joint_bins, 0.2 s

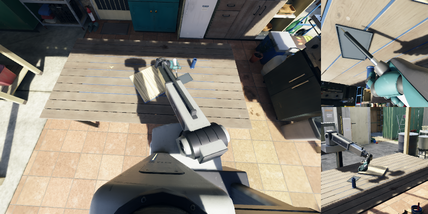R joints -19 71 180 -67 -76 -45, 706 0 130, 14 -98 11, 47 -3 -88, 0, tips 35 65 102, 18 32 74, 5 29 74, -8 26 68, -20 28 68. Torso joints 690. Base. Camera 10 173 884, 36 1 -93, 3 -100 0

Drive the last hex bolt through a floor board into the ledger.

127 131 113 131 126 153 0 128 128 128 128 128 128 128 128 128 128 128 128 128 128 128 128 128 128 128
